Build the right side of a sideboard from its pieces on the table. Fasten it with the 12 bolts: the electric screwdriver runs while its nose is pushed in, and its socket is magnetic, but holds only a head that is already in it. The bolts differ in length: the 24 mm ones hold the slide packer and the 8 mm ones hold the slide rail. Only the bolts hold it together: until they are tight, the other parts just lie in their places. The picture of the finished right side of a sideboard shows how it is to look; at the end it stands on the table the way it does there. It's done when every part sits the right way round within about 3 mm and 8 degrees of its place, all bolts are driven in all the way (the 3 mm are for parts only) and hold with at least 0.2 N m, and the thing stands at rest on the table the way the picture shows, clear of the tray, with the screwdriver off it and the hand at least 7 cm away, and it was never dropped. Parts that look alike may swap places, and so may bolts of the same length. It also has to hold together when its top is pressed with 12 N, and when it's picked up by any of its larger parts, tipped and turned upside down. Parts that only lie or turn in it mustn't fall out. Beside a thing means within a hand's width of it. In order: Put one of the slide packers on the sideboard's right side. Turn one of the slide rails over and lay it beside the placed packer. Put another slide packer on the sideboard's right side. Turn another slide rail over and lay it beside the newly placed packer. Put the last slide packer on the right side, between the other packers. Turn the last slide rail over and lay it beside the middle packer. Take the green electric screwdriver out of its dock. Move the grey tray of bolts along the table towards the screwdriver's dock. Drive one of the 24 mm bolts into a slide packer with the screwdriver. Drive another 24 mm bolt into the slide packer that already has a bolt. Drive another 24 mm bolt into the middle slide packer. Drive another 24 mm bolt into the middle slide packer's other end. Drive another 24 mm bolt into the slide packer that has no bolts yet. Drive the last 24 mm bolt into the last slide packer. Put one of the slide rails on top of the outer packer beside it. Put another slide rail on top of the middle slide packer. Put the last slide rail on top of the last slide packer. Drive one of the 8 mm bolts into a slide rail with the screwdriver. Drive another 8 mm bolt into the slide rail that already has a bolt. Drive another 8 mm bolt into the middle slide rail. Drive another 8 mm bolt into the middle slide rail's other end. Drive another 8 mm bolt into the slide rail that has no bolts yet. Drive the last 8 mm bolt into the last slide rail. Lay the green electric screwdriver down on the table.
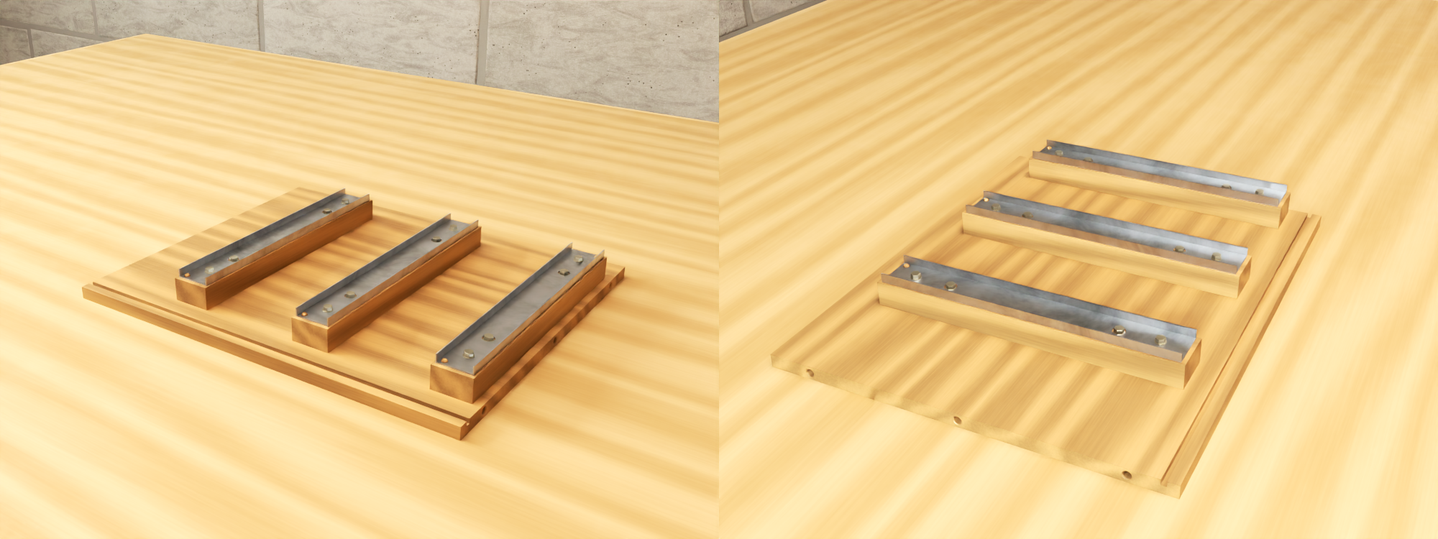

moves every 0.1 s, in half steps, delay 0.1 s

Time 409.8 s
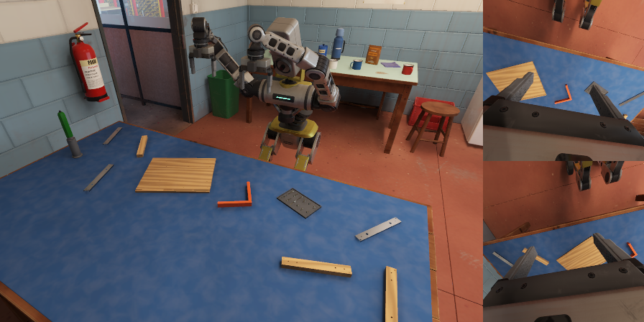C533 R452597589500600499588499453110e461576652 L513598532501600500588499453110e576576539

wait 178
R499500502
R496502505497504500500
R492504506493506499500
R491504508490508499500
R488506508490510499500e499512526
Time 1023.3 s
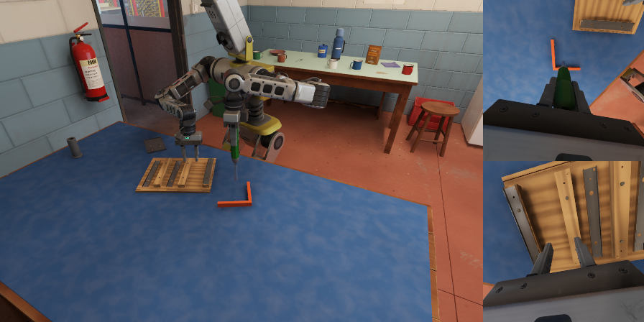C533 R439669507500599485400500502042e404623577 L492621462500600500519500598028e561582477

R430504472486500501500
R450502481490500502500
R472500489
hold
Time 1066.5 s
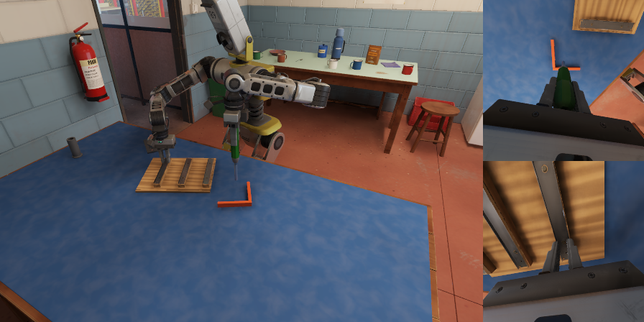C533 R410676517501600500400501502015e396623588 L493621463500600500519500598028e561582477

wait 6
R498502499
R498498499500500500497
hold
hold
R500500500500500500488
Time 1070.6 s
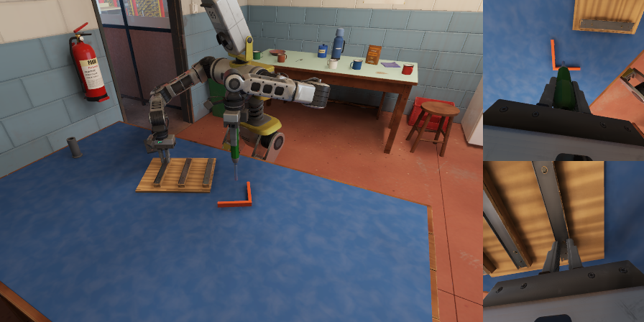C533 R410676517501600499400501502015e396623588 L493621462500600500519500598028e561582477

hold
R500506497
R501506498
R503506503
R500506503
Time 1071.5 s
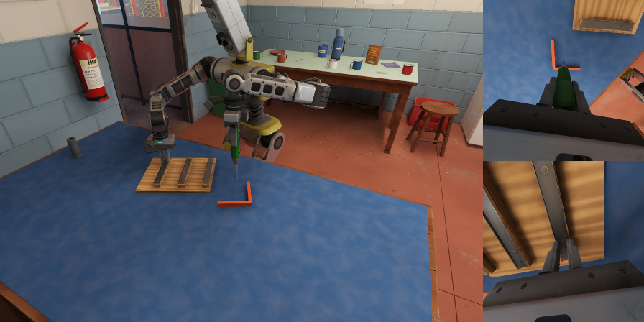C533 R410676517501600499400501502015e396623588 L493621463500600500519500598028e561583477

R502506501
R500506503
R497506503
R497506500
R498506499
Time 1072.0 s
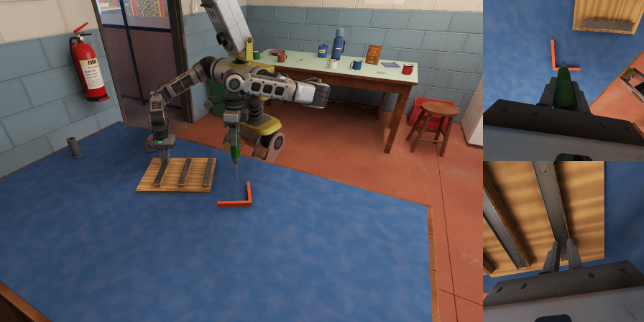C533 R410676517500600499400500502015e396623589 L493621462500600500519500598028e561583477

hold
R500504500
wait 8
R500500500
R500498500500500500497
R500498500500500500507
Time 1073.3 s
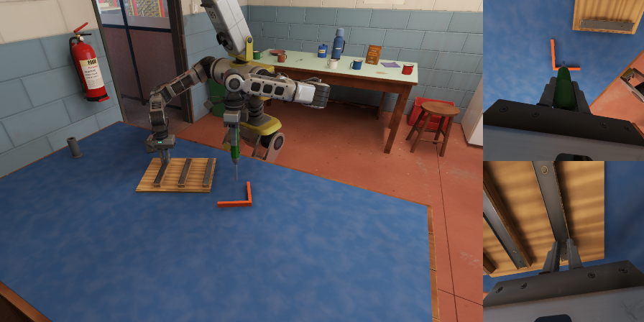C533 R410676517500600499400500502015e396623588 L493621462500600500519500598028e561583477

hold
R500500500500500500488
hold
hold
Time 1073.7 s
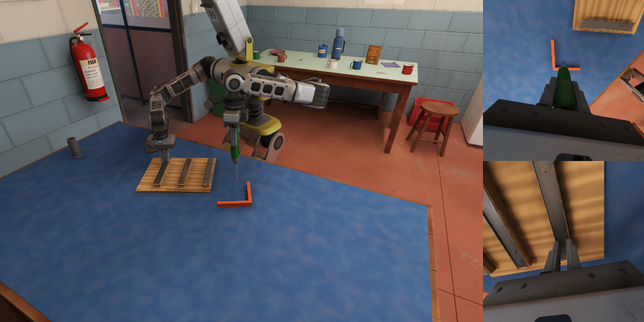C533 R410676517500600499400500502001e396623588 L493621462500600500519500598028e561583477

hold
hold
R499504502
R499508502
R500508500
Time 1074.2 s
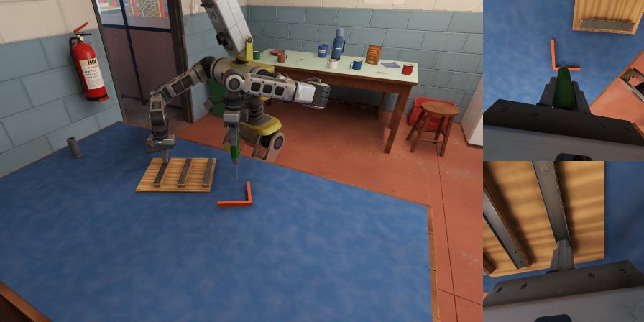C533 R410677517500600500400500502000e396623588 L493621462500600500519500598028e561582477

R500504500
hold
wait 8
R500494500
R501484498
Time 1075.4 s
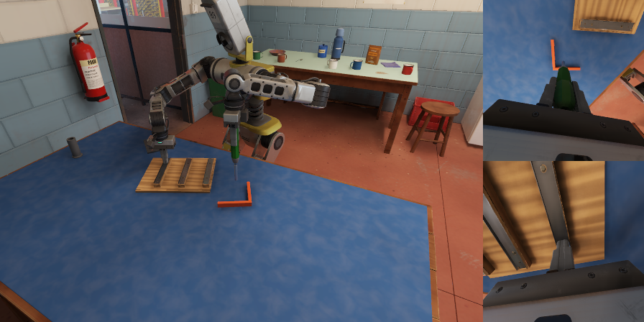C533 R410677517500600500400500502000e396623588 L493621463500600500519500598028e561583477

R499484483
R500492463500500500515
R500498442
R498500425
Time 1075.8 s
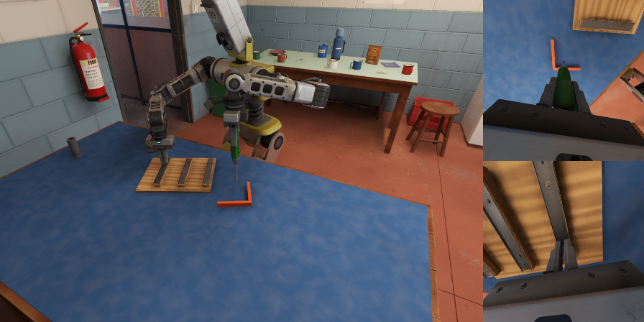C533 R410675512501600500400501502015e398621585 L493621462500600500519500598028e561583477

R498500416
R499500418
R499498431
R500498448
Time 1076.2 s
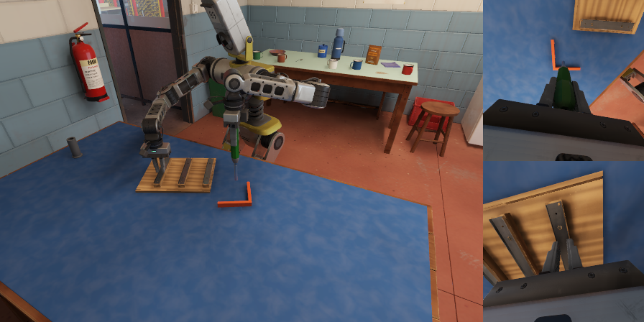C533 R410675494501600500400501502015e410617568 L493621462500600500519500598028e561582477

R499502470
R499506489
R498508499
R500508500
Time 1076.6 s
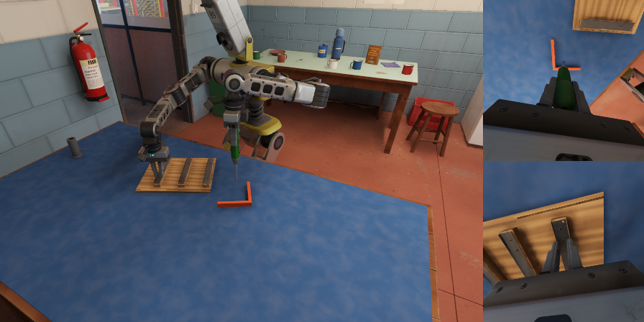C533 R409675489501600500400501502015e421613560 L493621462500600500519500598028e561582477

R500506500
R500506500
R500506500
hold
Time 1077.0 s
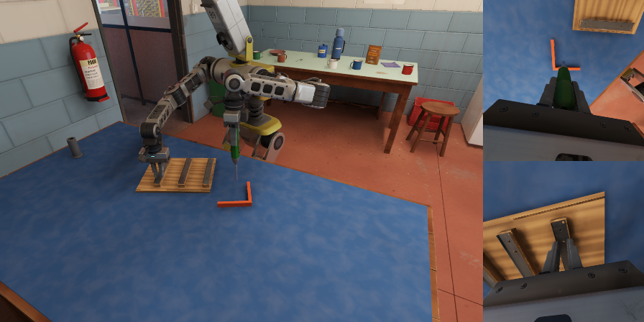C533 R409676489500600500400500502015e421613560 L493620463500600500519500598028e561582477

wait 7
R500504500
R500500500500500500497
R500498500
hold
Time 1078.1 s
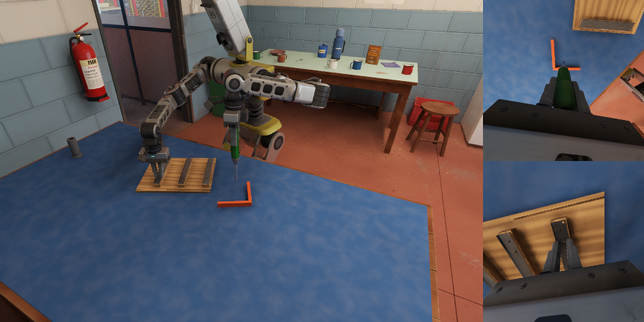C533 R409676489500600500400500502012e421613560 L493621462500600500519500598028e561583477

hold
R500500500500500500488
hold
hold
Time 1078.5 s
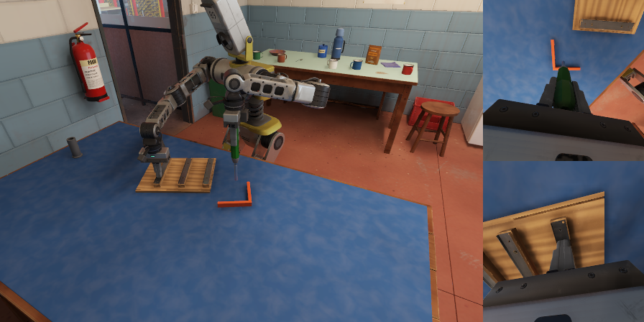C533 R409676489500600500400500502000e421613560 L493621462500600500519500598028e561583477

R500504500
R500508500
R500508500
hold
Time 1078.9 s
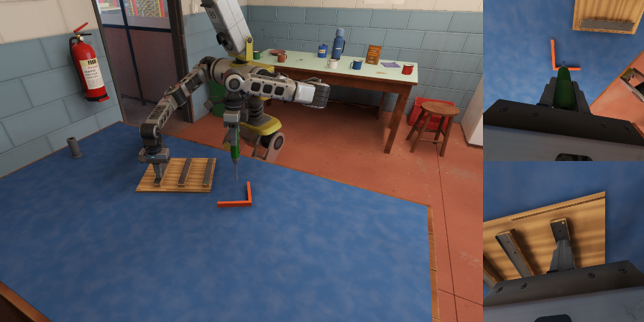C533 R409677489500600500400500502000e422614560 L493621462500600500519500598028e561582477

R500506500
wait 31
R500498500
R500482500
R496464507498504499500
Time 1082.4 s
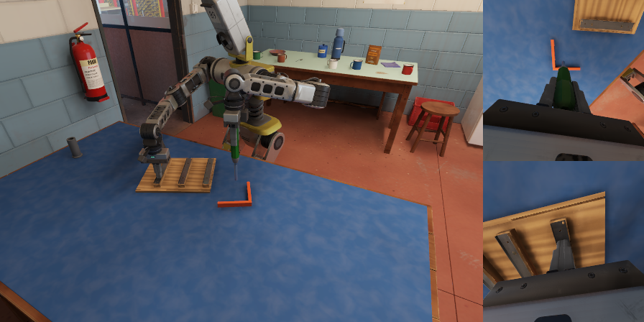C533 R409677489500600500400500502000e422614560 L493621462500600500519500598028e561583477

R491454529498514499500
R480462554500526500500
R475486573500534500500
R473506584501540498514e431534583
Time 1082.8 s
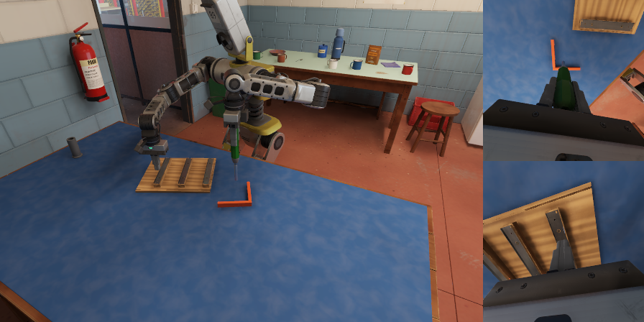C533 R407669495500600499401500512000e410613568 L493621462500600500519500598028e561583477

R472514592501542498506
R472514592501542498507
R472514589501542498500
R470514588501542498500
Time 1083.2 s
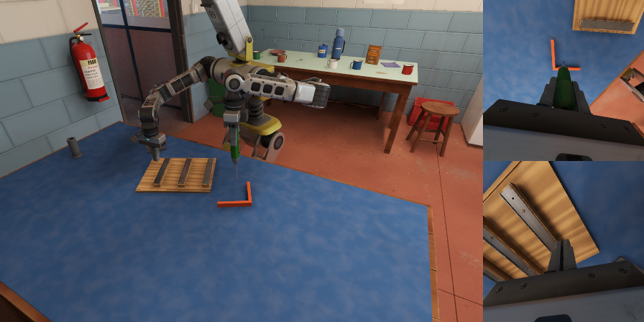C533 R401670514500600499409501541004e396620587 L493621462500600500519500598028e561582477

R470516588501542498500
R470514588503542500504
R470514588503542500500
R470514588500540500503
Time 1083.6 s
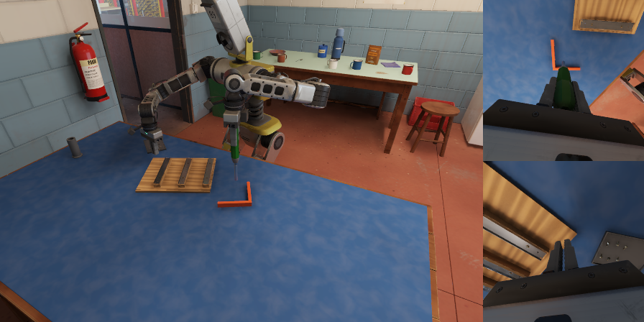C533 R394673533500600499427501568006e389624605 L493621462500600500519500598028e561582477

R471512586500540500500
R475510579501536498500
R481508560501528498500
R486506538500518500500
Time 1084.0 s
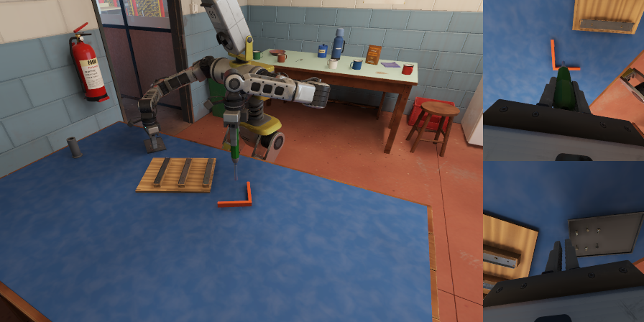C533 R388676552500600499451501587008e387624624 L493621463500600500519500598028e561582477

R493502518500508500500
hold
hold
hold
hold
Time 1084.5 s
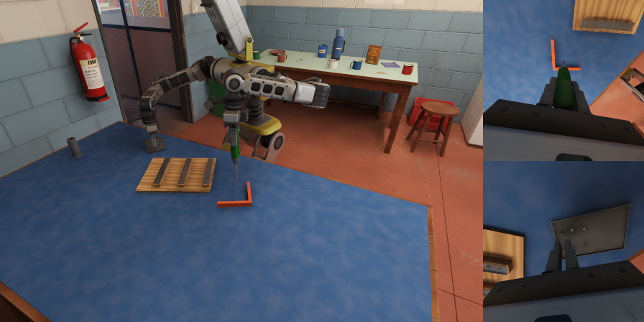C533 R386677557500600499458501591008e387624629 L493621462500600500519500598028e561582477

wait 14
R500502500
R499512502
R500522503
R499524502502498501500
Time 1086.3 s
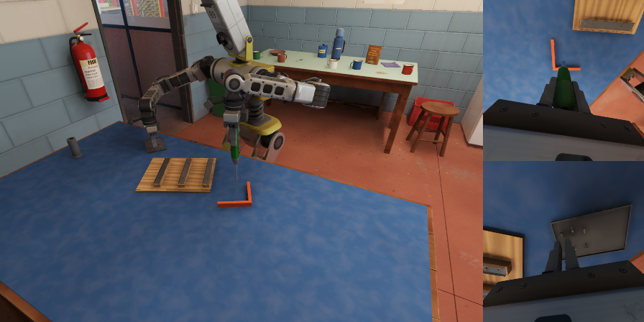C533 R386678557500600499458501591008e387624629 L493621462500600500519500598028e561582477

R500520500
R500514500
R500510500
R500506500498500499500
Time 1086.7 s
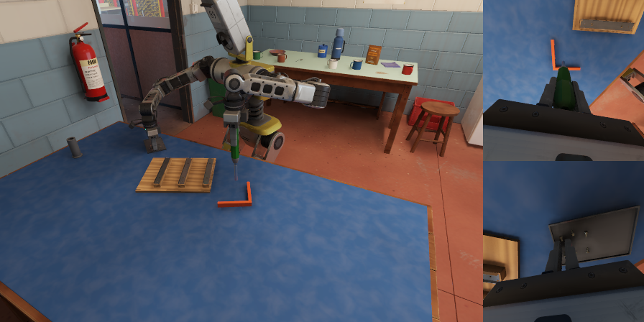C533 R386682557500600500457500590008e388626629 L493621462500600500519500598028e561582477

R500506500
hold
hold
hold
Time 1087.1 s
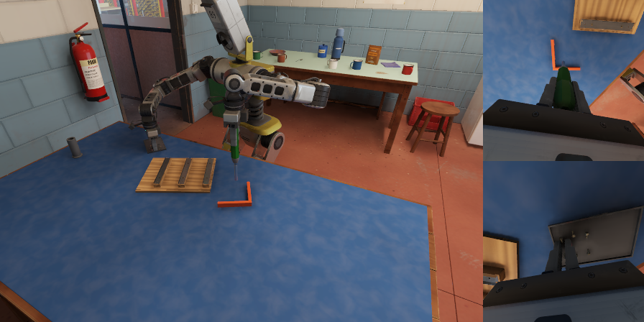C533 R386683557500600499457501590008e388626629 L493621462500600500519500598028e561582477

hold
R500500500500500500503
R500498500500500500503
R500498500500500500503
R500496497500500500496
R497496497
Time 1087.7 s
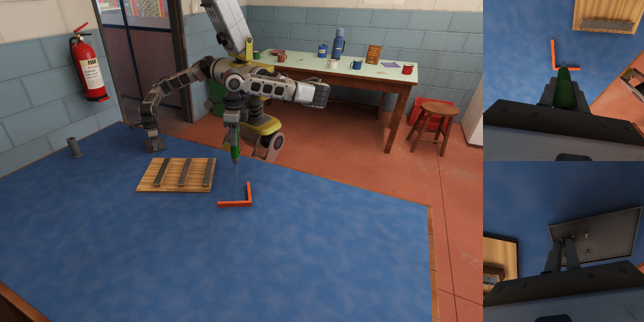C533 R386683557500600500457501590010e388626629 L492621462500600500519500598028e561582477

R494500498
R494502498
R497502497
R498504499
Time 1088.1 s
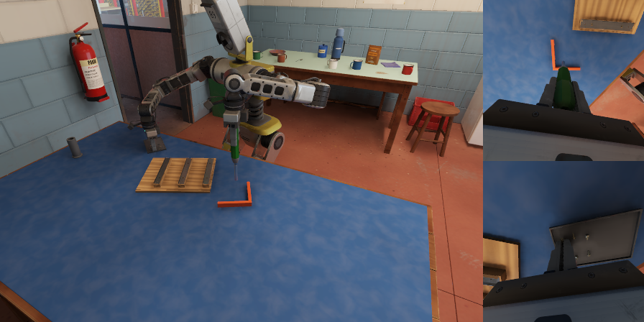C533 R385683556500600500457501590003e388626629 L493621462500600500519500598028e561582477

hold
hold
R500502500500500500495
hold
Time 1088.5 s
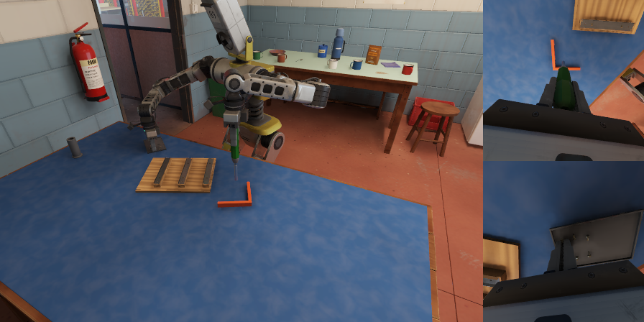C533 R385683556500600499457501590002e388626628 L493621462500600500519500598028e561582477

hold
hold
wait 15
R500490500 L492498509
R499470502 L479496522500502500500
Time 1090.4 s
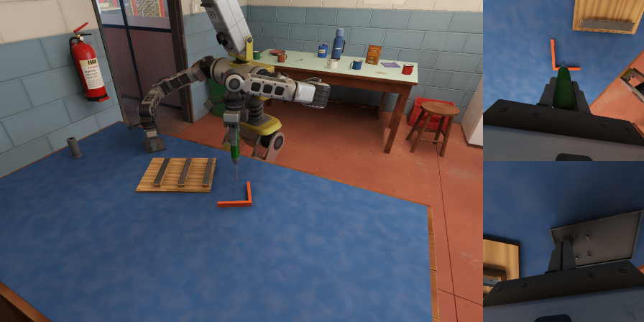C533 R385683556500600499457501590002e388626628 L493621462500600500519500598028e561582477

R503456497492490501500 L462490539
R511454491477476502500 L445484555e454470492
R516464485466464503500 L434482565
R518478482458456503500 L432480568
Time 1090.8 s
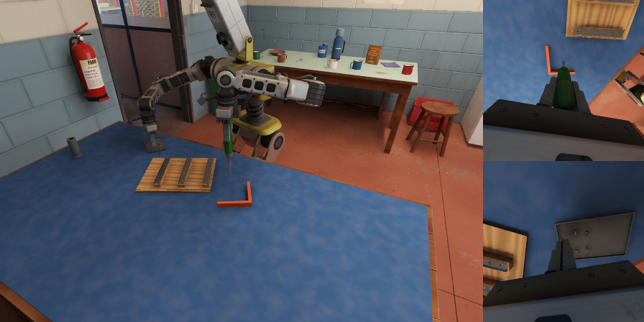C533 R386675555500600492449507586002e387623632 L485619470500600500520500598028e555579475

R523488480455452504500 L433482566
R524490481453452502500 L433484566
R524488481453452502500 L432484568e425466507
R523486483454452505500 L432482568
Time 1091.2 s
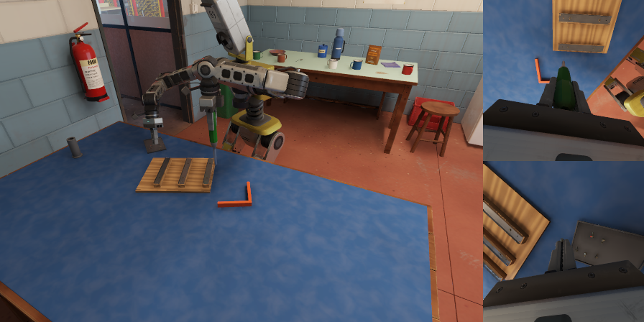C533 R390672551506592460423530557002e389622645 L470615485500600500520500598028e540573474

R526486482454452505500 L433482566
R527488484453452502500 L432484568
R526486485453452502500 L432484568
R526486488455454504500 L432484568
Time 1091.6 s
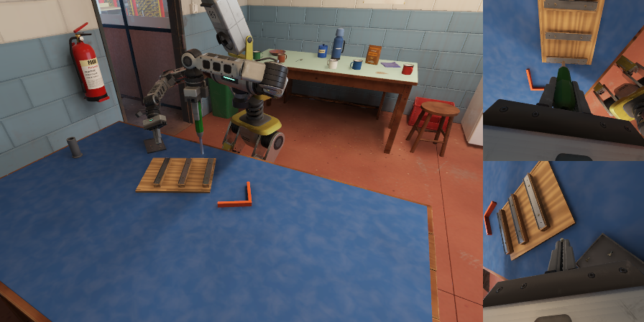C533 R396669547523573436409540514002e392621653 L454612500500600499520500598028e522566478

R528484489454452505500 L433484566e422476539
R530484489454452505500 L433484566
R532484490454452505500 L433484569
R531484492454452505500 L433484569
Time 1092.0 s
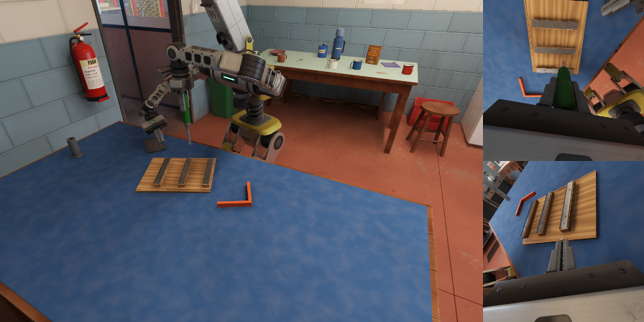C533 R402665545545550426411534468002e395627654 L439609515500600500520500598028e505561486

R529484493454450505500 L433484566
R528486495455452504500 L433484564
R524488497461458503500 L434484565
R520490498469468502500 L433484566
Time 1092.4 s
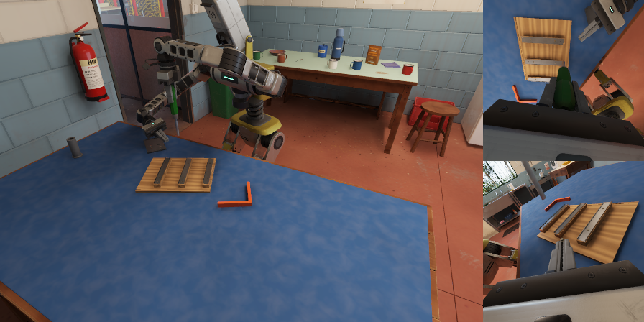C533 R408662543570527434429513430002e398638645 L424606530500600500520500598028e489560499

R513494500479480503500 L442484559
R506498500 L457488542
L474492525
L489496509
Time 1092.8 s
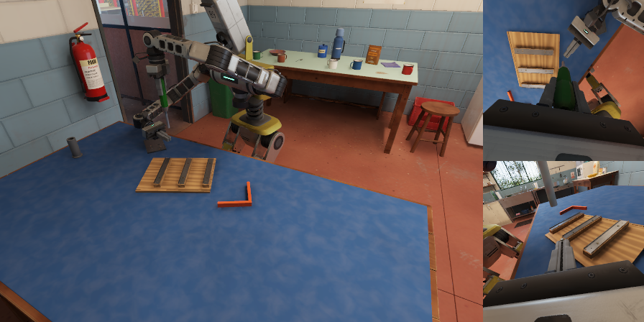C533 R411661543580518443442500419002e399641639 L412603542500600500520500598028e477561514

hold
hold
hold
hold
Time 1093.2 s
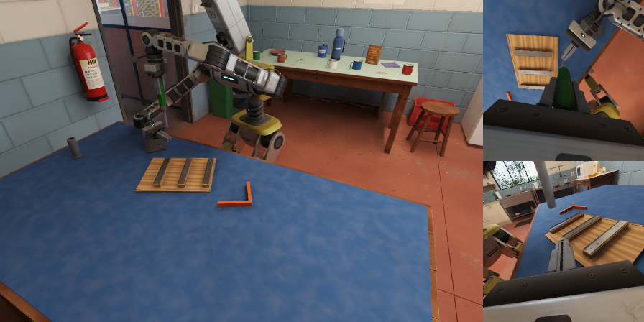C533 R411661543580518442442500419002e399641639 L410603543500600500520500598028e476561516

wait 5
R500500500500498500500
hold
hold
L500502500
L500520500500498500500
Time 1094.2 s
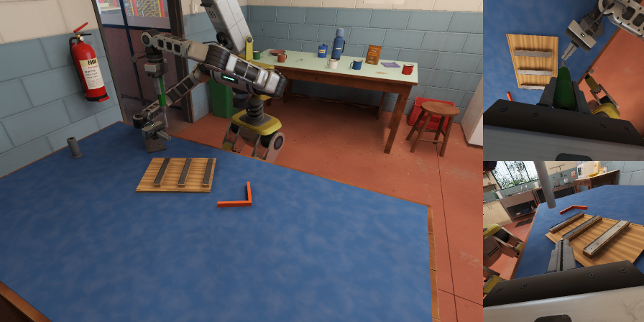C533 R411661543580518443442500418002e398641638 L410603543500600500520500598028e476561516

L500540500
L500550500
L503546500
L503526500
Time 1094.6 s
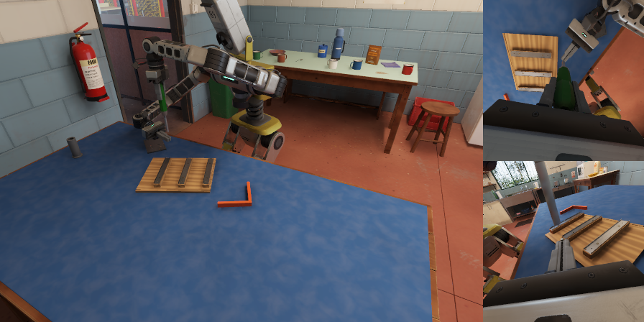C533 R411661543580518443442500418002e398641638 L410612543500600499519501598028e475565512

hold
L499498502
hold
hold
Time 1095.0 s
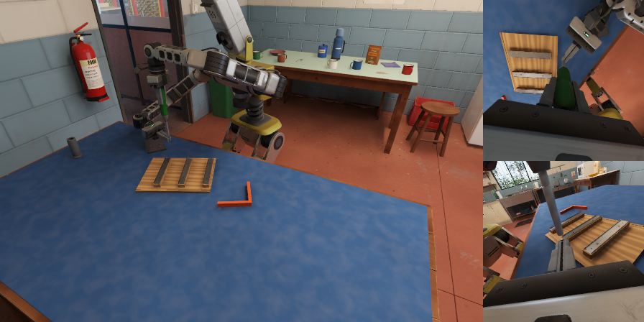C533 R411661543580518443442500418002e398641638 L411614543500600500519500598028e475565512

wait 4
L500502500
L502510501e500498503
L502512501
L500508500
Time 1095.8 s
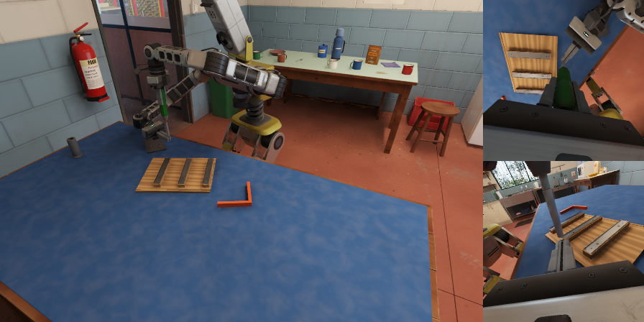C533 R411661543580518443442500418002e398642638 L410615543500600500519500598028e475565512

L500504497
L498502496
L501500498
L504500501
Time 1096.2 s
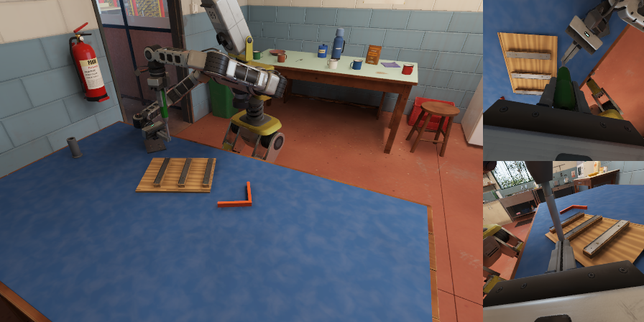C533 R411661543580519443442500418002e398642638 L410617543500600500519500598028e475566512

L505500504
L499500504
L496500502
L495500496
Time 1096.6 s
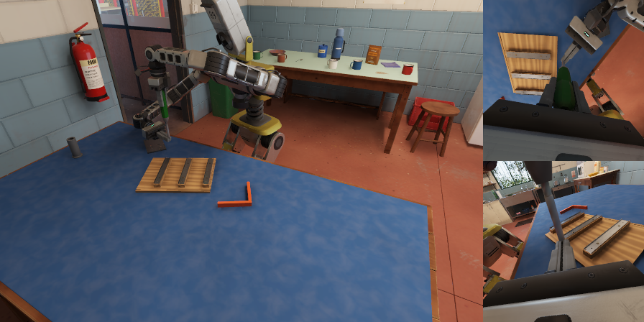C533 R411661543580519443442500418002e398642638 L411617544500600499519501598028e475565512

R500498500 L501500496
L507500498
L506500502
L500500506
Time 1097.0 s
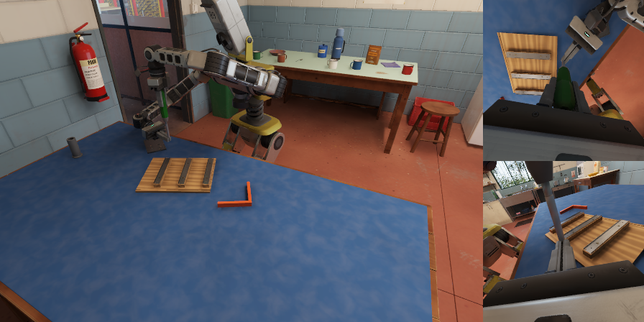C533 R411661543580519443442500418002e398642638 L411617543499600500519500598028e476565511

L499500504500490497500
L498502499501474498500
L500502497501464498500
L500502497500462500500
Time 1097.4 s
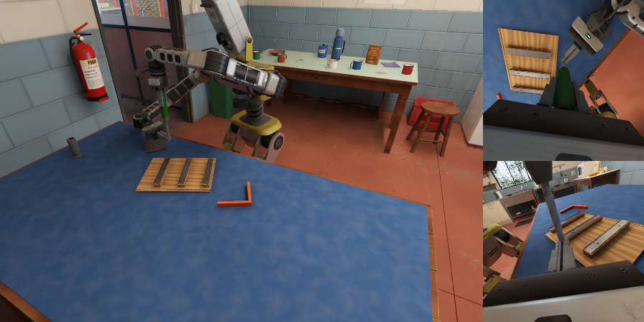C533 R411661543580519443442500418002e398642639 L410617543500600499510501599028e475565512

L500500500500462500500
L500500500500462500500
L500500500498464499500
L502502501500464500500
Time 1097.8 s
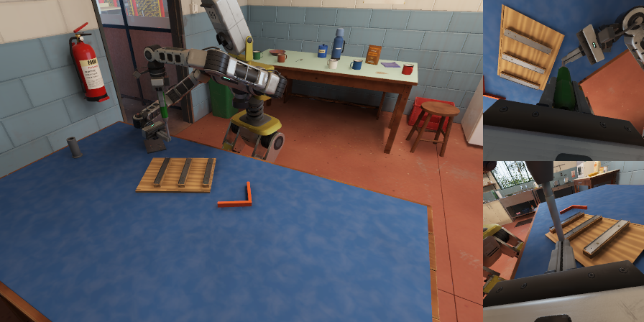C533 R411661543580519443442500418002e398642639 L410617543500600500481500598028e476564513

L502500501500462500500
L500498500500462500500
L500498500500464500500
L500498500500464500500
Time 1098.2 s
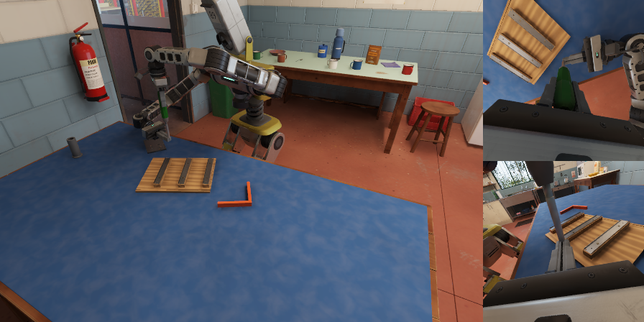C533 R411661543580518443442500418001e398642638 L410617543500600499454501589028e476563513

L500498500500462500500
L500500500500462500500
L500498500500462500500
L502498501500464500500
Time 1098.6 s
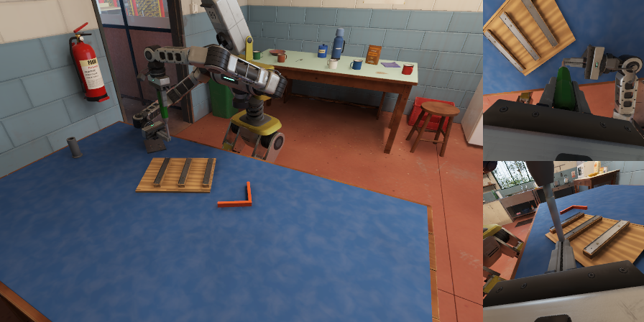C533 R411661543580518443442500418002e398642638 L410617543500600499431501572028e476562514

L502498501500474500500
hold
hold
hold
